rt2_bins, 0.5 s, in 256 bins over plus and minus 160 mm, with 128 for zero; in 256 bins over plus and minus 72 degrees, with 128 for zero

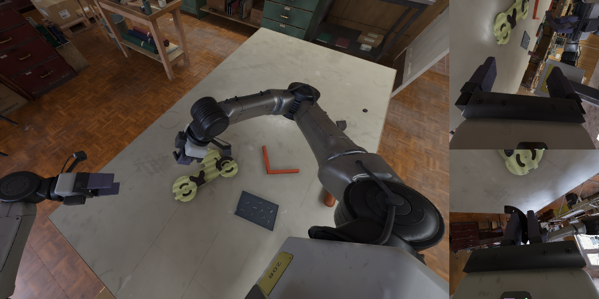R 433 -96 192, 20 53 -82, -83 54 15, 15. L 528 109 170, -53 -75 -40, -30 -28 91, 94. Base. Head -45 62. Camera 206 -45 619, 33 -33 -88, -71 -71 0

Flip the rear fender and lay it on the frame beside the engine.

0 145 190 136 142 132 124 239 113 85 142 96 146 125 1 128 128 128 128 128
